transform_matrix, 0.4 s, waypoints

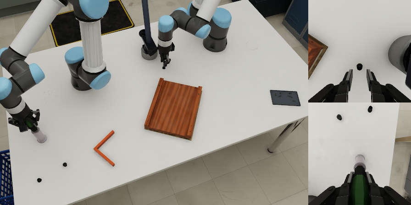R 350 -701 153, 1 1 -100, 0 -100 -1, 28. L 134 40 62, 0 -1 -100, -100 0 0, 33. Camera 1102 -385 1228, -52 19 -83, 35 94 0
right matrix: 1.000 0.001 0.006 0.350 0.000 -1.000 0.009 -0.701 0.006 -0.009 -1.000 0.153; gripper: 0.028
left matrix: -0.003 -1.000 -0.002 0.134 -1.000 0.003 -0.006 0.040 0.006 0.002 -1.000 0.062; gripper: 0.033

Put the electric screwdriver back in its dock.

right matrix: 1.000 0.000 0.007 0.351 0.000 -1.000 0.010 -0.701 0.007 -0.010 -1.000 0.153; gripper: 0.049
